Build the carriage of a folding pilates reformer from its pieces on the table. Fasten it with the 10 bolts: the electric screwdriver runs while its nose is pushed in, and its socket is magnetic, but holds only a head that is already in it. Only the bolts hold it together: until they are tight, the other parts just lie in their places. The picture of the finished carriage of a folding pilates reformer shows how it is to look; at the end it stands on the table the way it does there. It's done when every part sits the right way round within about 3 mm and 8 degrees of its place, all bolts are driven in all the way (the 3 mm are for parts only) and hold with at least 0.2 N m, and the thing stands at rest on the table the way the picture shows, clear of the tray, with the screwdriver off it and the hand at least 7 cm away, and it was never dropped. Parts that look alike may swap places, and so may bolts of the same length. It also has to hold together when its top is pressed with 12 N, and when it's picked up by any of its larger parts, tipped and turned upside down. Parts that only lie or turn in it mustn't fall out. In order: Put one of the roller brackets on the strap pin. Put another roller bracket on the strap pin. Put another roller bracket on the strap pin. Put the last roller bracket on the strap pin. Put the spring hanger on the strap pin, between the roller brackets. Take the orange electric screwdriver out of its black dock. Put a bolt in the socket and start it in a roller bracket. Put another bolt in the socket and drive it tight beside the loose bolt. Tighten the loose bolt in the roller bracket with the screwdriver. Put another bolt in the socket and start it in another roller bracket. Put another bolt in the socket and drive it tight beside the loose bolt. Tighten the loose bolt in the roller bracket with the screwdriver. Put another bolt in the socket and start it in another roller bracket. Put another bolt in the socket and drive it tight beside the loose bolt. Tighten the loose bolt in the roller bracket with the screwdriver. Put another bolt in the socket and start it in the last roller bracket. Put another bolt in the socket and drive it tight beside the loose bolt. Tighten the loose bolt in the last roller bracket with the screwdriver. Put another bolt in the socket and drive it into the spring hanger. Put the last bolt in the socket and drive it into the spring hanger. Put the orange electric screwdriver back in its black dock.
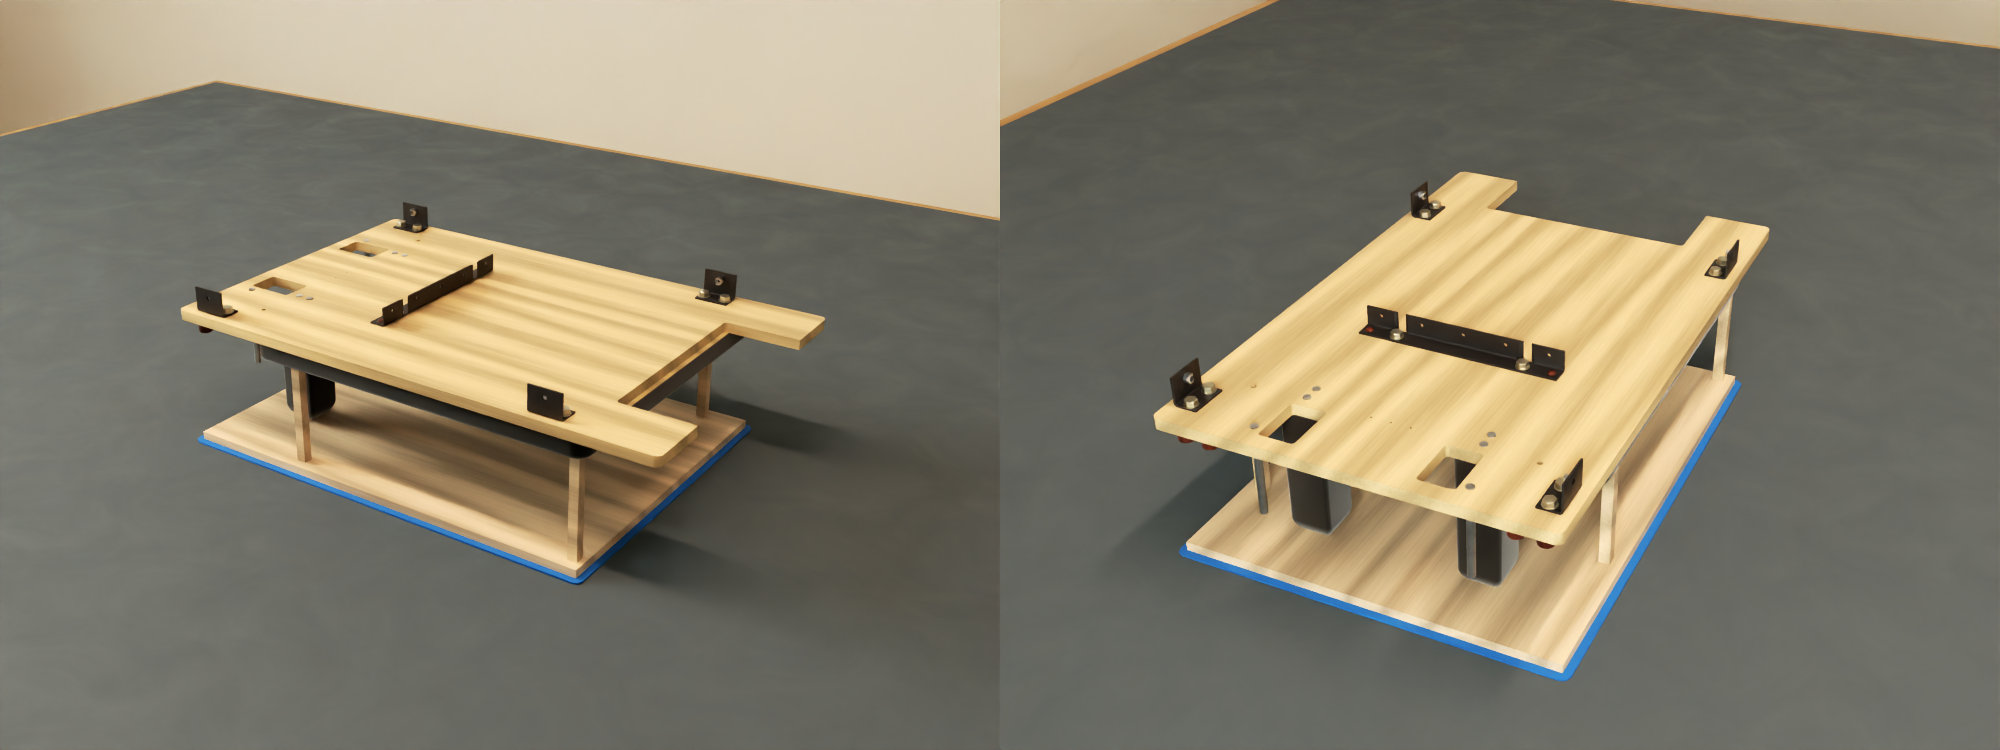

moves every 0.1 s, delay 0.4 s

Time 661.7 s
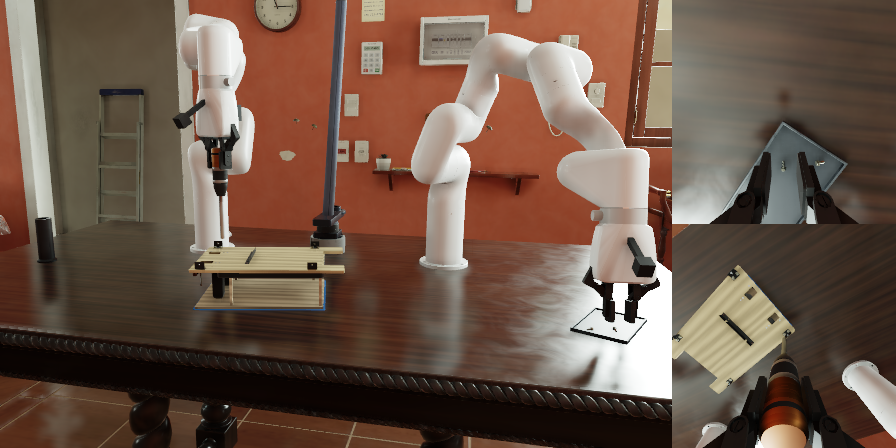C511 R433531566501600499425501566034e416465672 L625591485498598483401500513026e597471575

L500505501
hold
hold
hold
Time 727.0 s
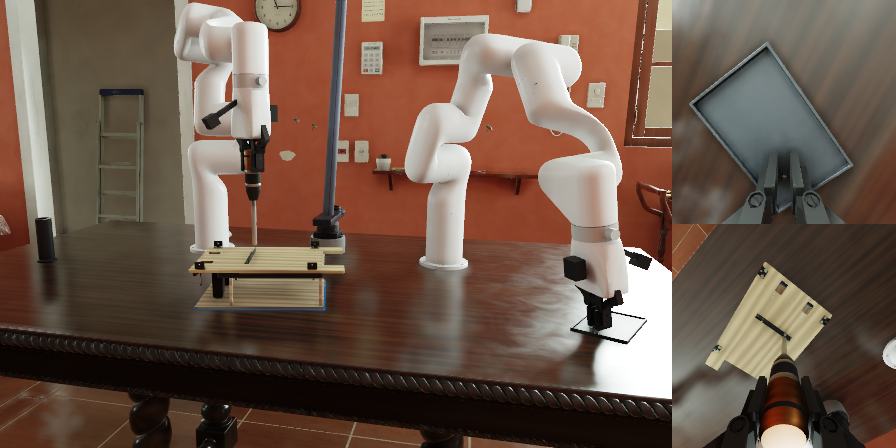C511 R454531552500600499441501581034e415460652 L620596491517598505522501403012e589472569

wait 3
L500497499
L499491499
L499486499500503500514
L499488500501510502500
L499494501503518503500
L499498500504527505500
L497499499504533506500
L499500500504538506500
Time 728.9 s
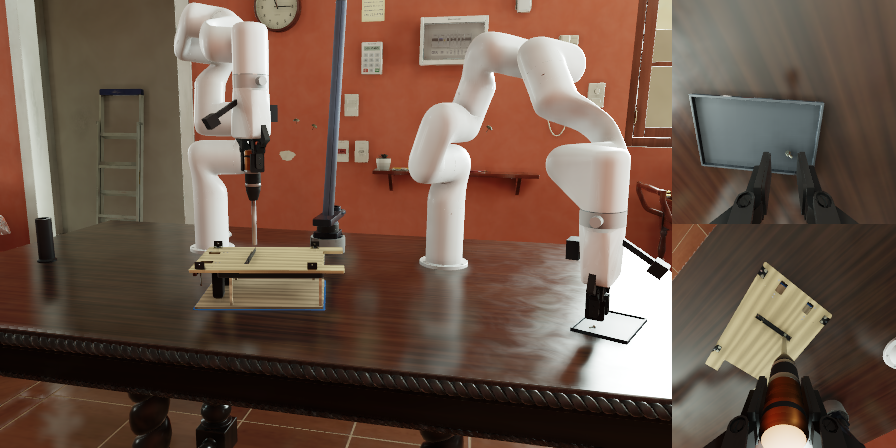C511 R454531552500600499441501581034e415460652 L617591491505600504428506431026e595471574

L497500499498540507500
L498499500497541506500e515505507
L498499500496540506500
L498501500496540507500
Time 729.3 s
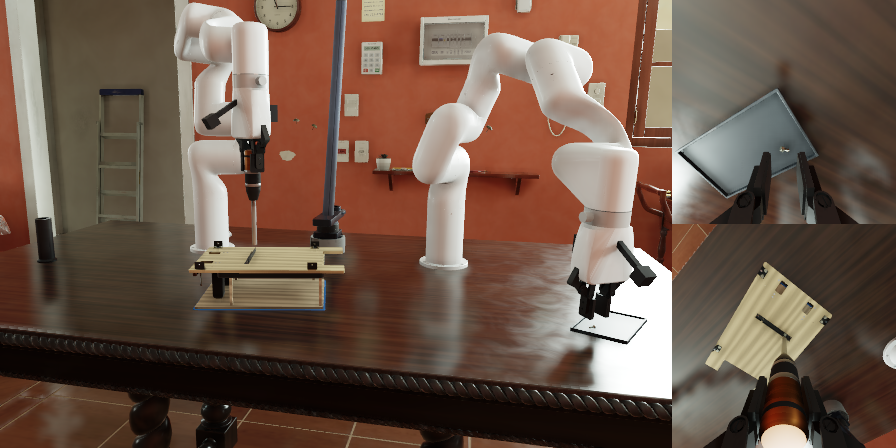C511 R454531552500600499441501581034e415460652 L616591491497600504401498484026e600472575

L497501500495540507500
L498500500494540506500
L498499500493541506500
L497500499493540506500e519511507
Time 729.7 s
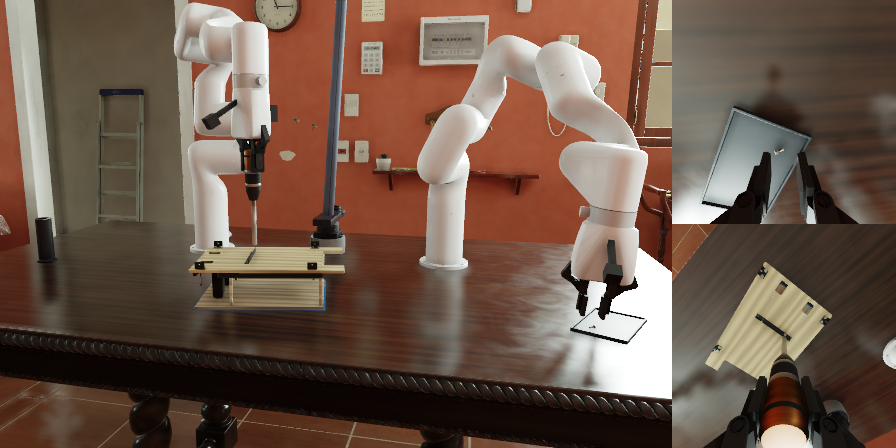C511 R454531552500600499441501581034e415460652 L615590491490599503410490541026e606474577

L498500500493539506500
L499500500493535506500
L498500499494530505500
L499501500495524504500
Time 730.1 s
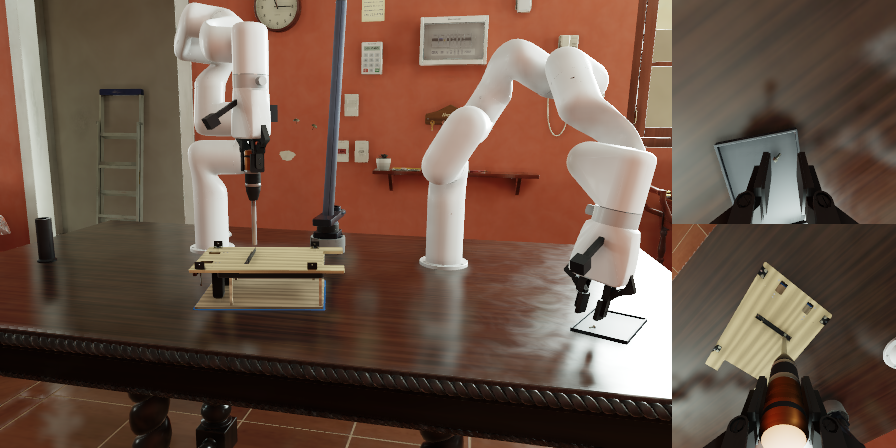C511 R454531552500600499441501581034e415460652 L614590491483599503449489585026e612477580

L498500500495518503500
L499500500496513502500
L500501501498508502500
hold
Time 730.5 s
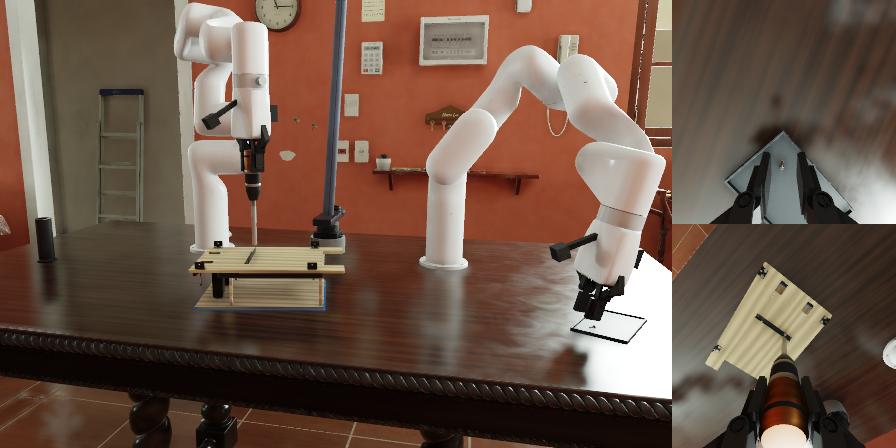C511 R454531552500600499441501581034e415460652 L614591491477597503495495600026e618481582

hold
hold
hold
hold
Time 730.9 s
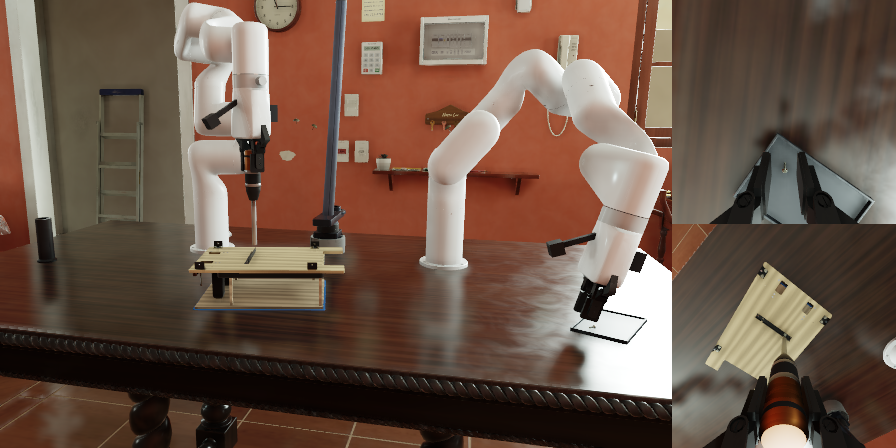C511 R454531552500600499441501581034e415460652 L613591491474597503512501599026e620483583

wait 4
L500500500500500500483
L500503500500499500500
L501506501500498500500
L500508502500498500500
L500508500
hold
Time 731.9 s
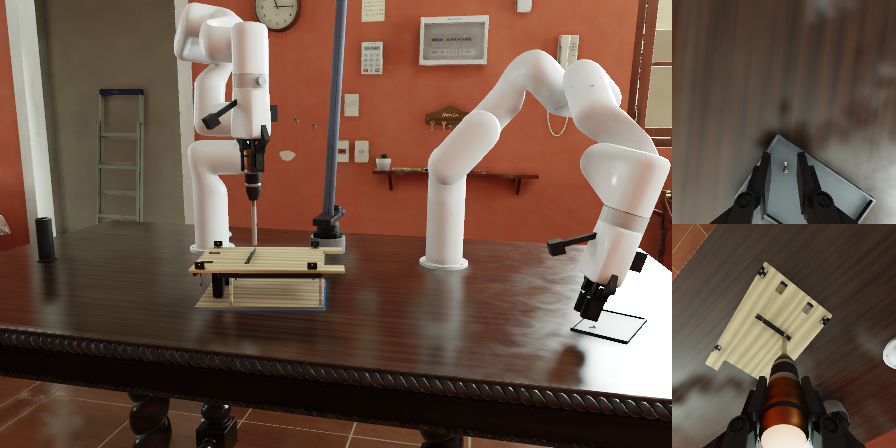C511 R454531552500600499441501581034e415460652 L614591491474597503512500599025e620483583

hold
hold
L500500500
hold
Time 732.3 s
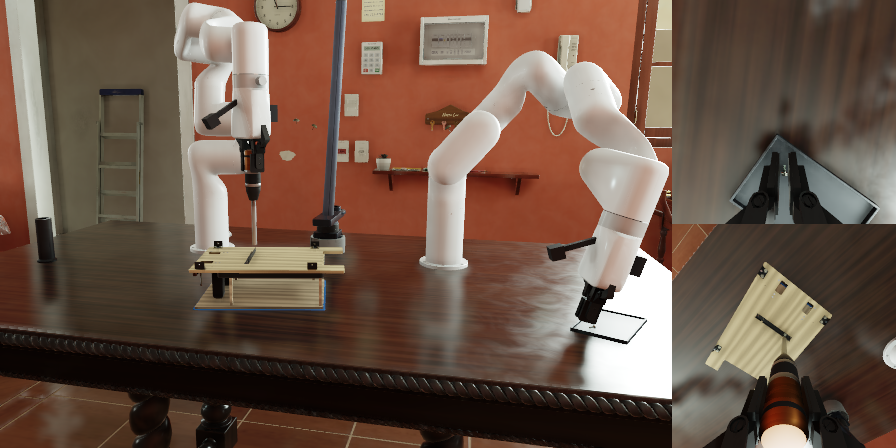C511 R454531552500600499441501581034e415460652 L614594492474597502510500600008e621484582

hold
L500502500
L500504500
L500505500
L500504500
L499504500
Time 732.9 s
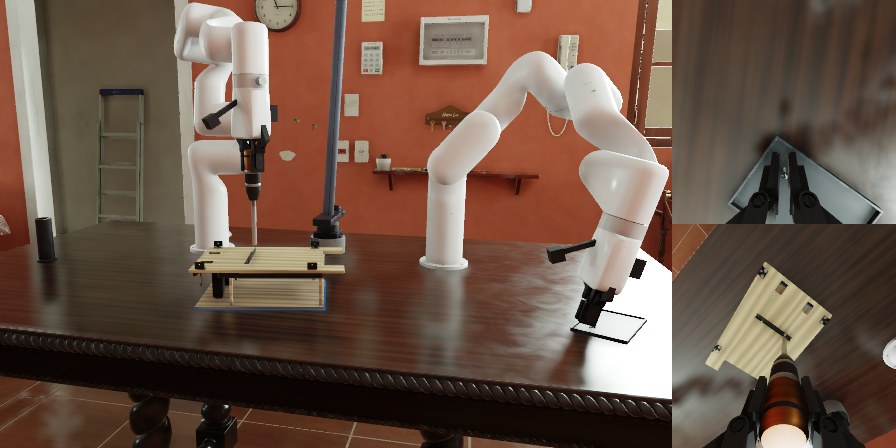C511 R454531552500600499441501581034e415460652 L614594492474597502510500600008e621484582

L499504500
L500500500
hold
hold
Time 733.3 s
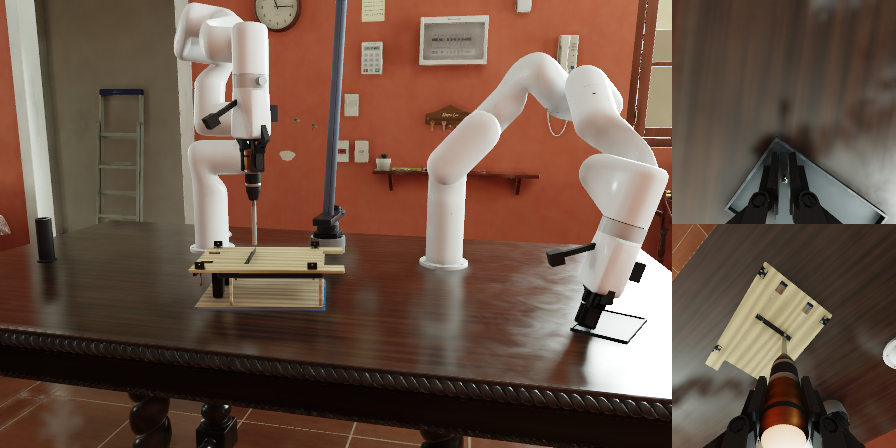C511 R454531552500600499441501581034e415460652 L614596492474597502510500600008e621484582

hold
hold
hold
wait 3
L500501500500500500495
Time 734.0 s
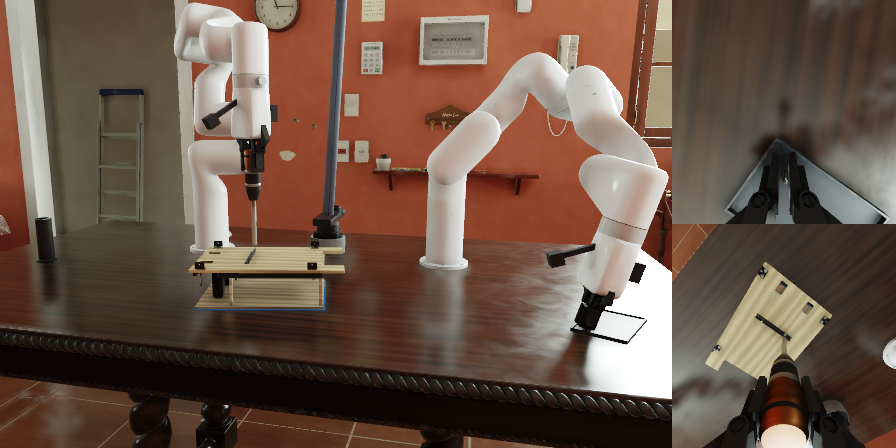C511 R454531552500600499441501581034e415460652 L614596492474597502510500600008e621484582

hold
hold
hold
L500501500500500500494
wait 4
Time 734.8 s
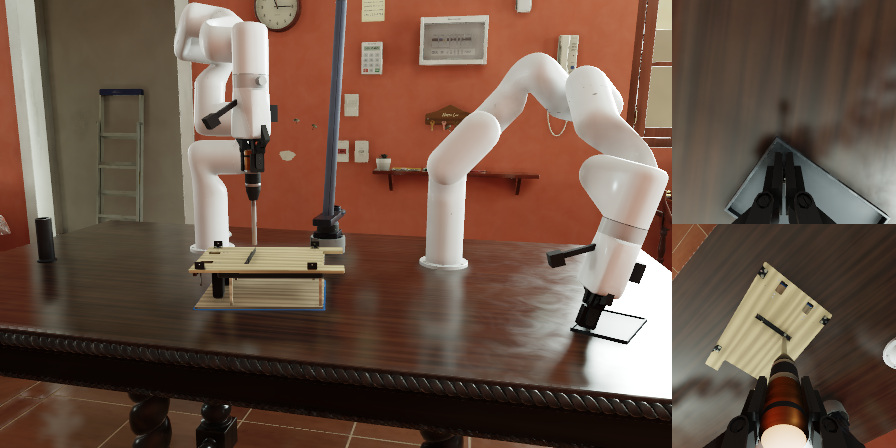C511 R454531552500600499441501581034e415460652 L614596491474597502509500600002e621484582

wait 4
R502495500 L499495501
R504490499 L499486501
R512489497 L495477502502496500500
R521494496 L489474506505492502500
R532496493 L480479512509485504500
R541494488 L473488517512477505500
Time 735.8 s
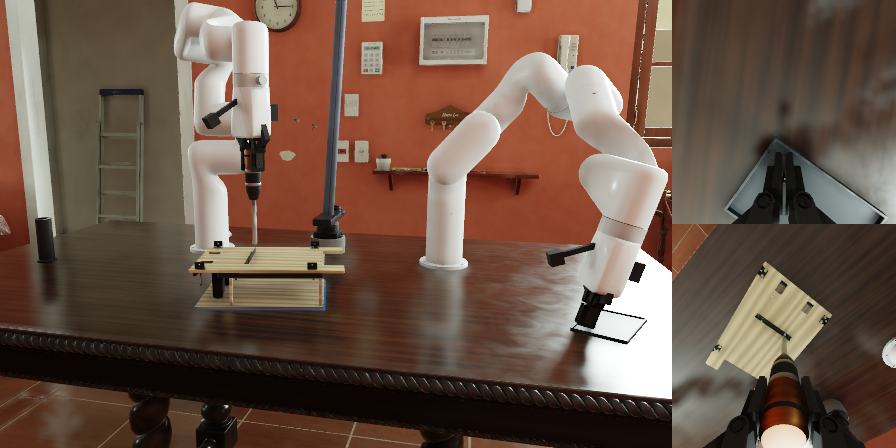C511 R455529552500600499441501581034e415460651 L614593492474597502509501600002e620483583

R548494486 L462495523517471505500
R551495487 L458496527519468505500
R552496487 L457494527521466505500
R550498487 L457494526523467504500
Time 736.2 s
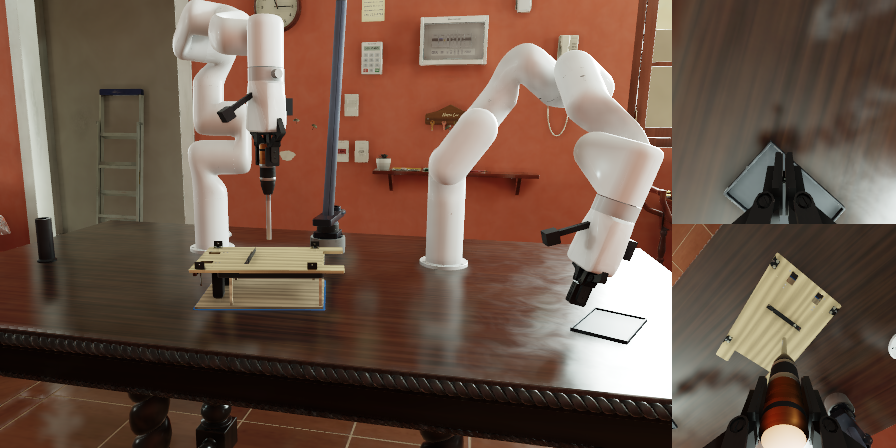C511 R467527548500600499441501581034e416460642 L606585496469595507488489599002e614477585

R551498487 L456493525524467503500e483490500
R549497489 L457493525525469502500
R549496490 L457493525526468501500
R544496490500499500500 L455493524527470500500
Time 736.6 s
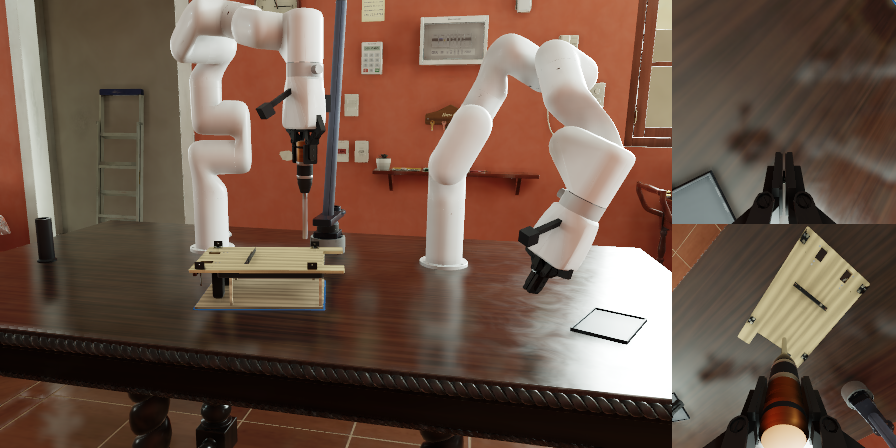C511 R488526542500600499441500581034e420463624 L588583508459589517446461575002e605470586

R535497490 L457495525527471499500
R529497491 L457495527529471499500
R521498494 L457494527530472498500
R513498496 L458492525530474497500e486496501
